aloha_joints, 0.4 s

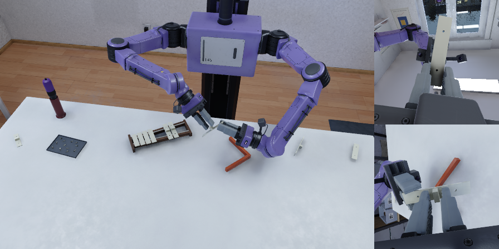R joints 100 47 84 110 89 45 48, 536 -13 180, 32 69 -65, 13 -71 -69, 18. L joints 98 33 52 75 67 -92 63, 541 39 187, -20 -96 20, 94 -13 32, 20. Torso joints 632. Base. Camera 1371 49 1040, -69 -12 -72, -16 99 -1
[1.715, 0.573, 0.903, 1.308, 1.166, -1.599, 1.101, 0.22, 1.739, 0.822, 1.460, 1.912, 1.550, 0.790, 0.841, 0.19, 0.632, 0.000, 0.000, 0.000]

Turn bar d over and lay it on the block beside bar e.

[1.715, 0.573, 0.903, 1.309, 1.166, -1.599, 1.102, 0.13, 1.722, 0.801, 1.459, 1.892, 1.553, 0.770, 0.837, 0.19, 0.632, 0.000, 0.000, 0.000]
